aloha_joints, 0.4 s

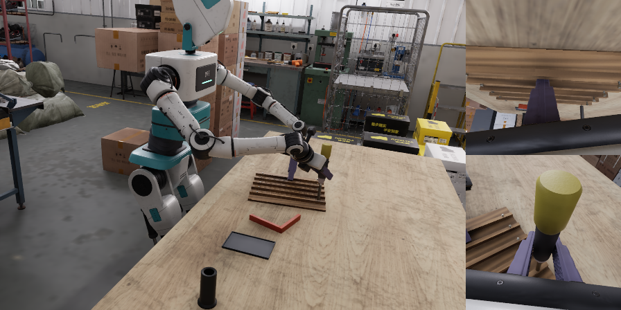R joints 54 24 -43 62 -98 56 -46, 680 -81 129, 41 68 -60, 85 -52 0, 30. L joints 59 35 -80 71 117 -49 120, 532 53 27, 6 -75 -66, 96 23 -17, 0. Torso joints 355. Base. Camera 757 -1478 678, -29 89 -35, 94 33 7
[1.028, 0.613, -1.397, 1.245, 2.035, -0.857, 2.100, 0.00, 0.938, 0.418, -0.757, 1.089, -1.704, 0.978, -0.798, 0.24, 0.355, 0.000, 0.000, 0.000]

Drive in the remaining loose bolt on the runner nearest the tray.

[1.023, 0.597, -1.413, 1.218, 2.021, -0.862, 2.101, 0.00, 0.933, 0.408, -0.757, 1.064, -1.701, 0.970, -0.820, 0.00, 0.354, 0.000, 0.000, 0.000]
